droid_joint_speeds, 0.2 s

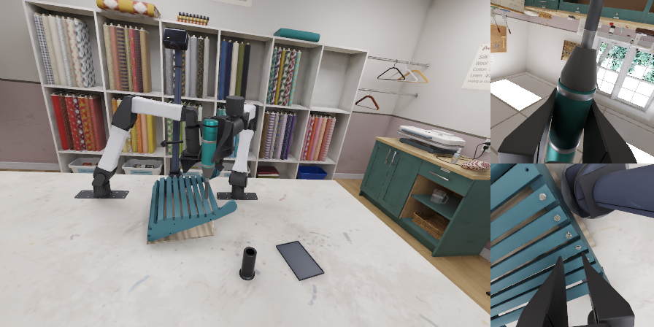R joints 89 23 73 79 90 9, 58 51 134, 0 9 -100, -99 16 1, 24. L joints 19 -23 115 4 80 -1, 427 142 336, 87 -49 -8, 49 87 0, 37. Camera 990 135 556, -91 18 -37, 15 98 11

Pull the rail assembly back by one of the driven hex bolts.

[0.00, 0.00, 0.00, 0.00, 0.00, 0.00, 0.68, 0.00, 0.00, 0.00, 0.00, 0.00, 0.00, 0.64]
